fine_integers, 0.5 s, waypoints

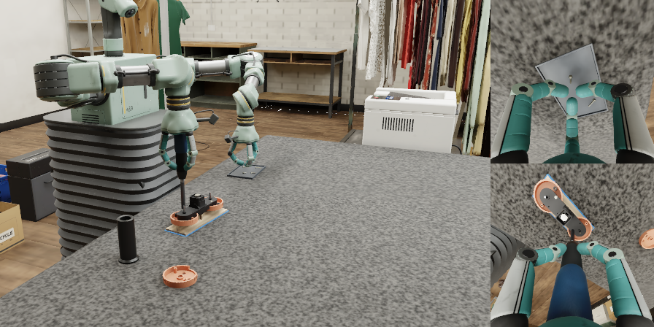R 460 -305 174, 1 2 -100, 14 -99 -2, 22, tips 0 -19 145, 16 8 145, -16 13 145. L 435 168 32, 0 0 -100, -98 -21 0, 13, tips 0 15 133, 13 -7 132, -12 -7 133. Base. Camera 1107 -1359 555, -39 87 -30, 91 40 0
46006,-30463,17431,-31172,-2129,-225,2182,0,-1851,14503,1565,793,14516,-1643,1255,14522,43453,16767,3159,24383,-19790,36,1330,0,1461,13267,1289,-739,13237,-1243,-742,13257,0,0,0

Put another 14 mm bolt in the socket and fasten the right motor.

46038,-30447,15457,-31116,-2118,-131,705,0,492,13167,-1327,-806,12337,1253,-759,12432,43559,16755,3103,24381,-19788,9,1340,0,1470,13271,1297,-751,13231,-1274,-716,13211,2,19,4
